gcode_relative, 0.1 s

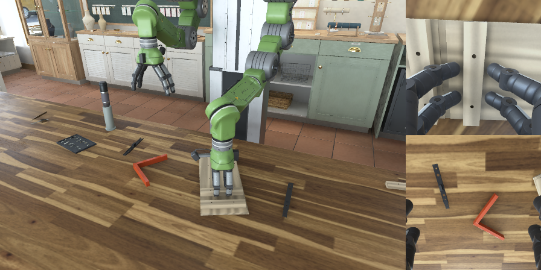R 346 -179 256, 0 0 -100, 0 100 0, 126, tips 18 -74 147, 18 74 147, -18 74 147, -18 -74 147. L 517 168 29, 0 0 -100, -88 -47 0, 28, tips 18 22 146, 18 -22 146, -18 -21 146, -18 22 146. Base. Camera 1195 436 589, -80 -39 -46, -43 90 -1

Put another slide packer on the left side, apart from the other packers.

T2 G91 G1 X-3.4 Y5.3 Z7.4 A0.0 B0.0 C-0.2 S34.5
T2 M100 (thumb) 0.0 2.9 0.1
T2 M100 (index) 0.0 -3.1 0.1
T2 M100 (middle) 0.0 -3.3 0.1
T2 M100 (ring) 0.0 3.8 1.0
